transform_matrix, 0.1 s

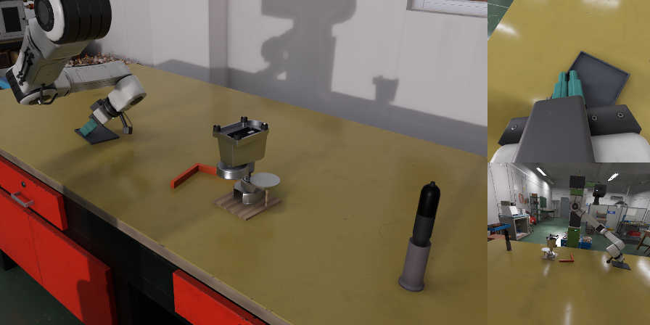R 586 506 782, -40 65 -64, 85 52 0, 6. Base. Camera -114 -842 1346, 67 61 -43, 68 -73 2
matrix: -0.338 0.852 -0.399 0.586 0.546 0.523 0.654 0.506 0.766 0.003 -0.643 0.782; gripper: 0.006
base: 0.000 0.000 0.000

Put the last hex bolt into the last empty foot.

matrix: -0.336 0.854 -0.397 0.586 0.548 0.519 0.656 0.506 0.766 0.003 -0.643 0.789; gripper: 0.000
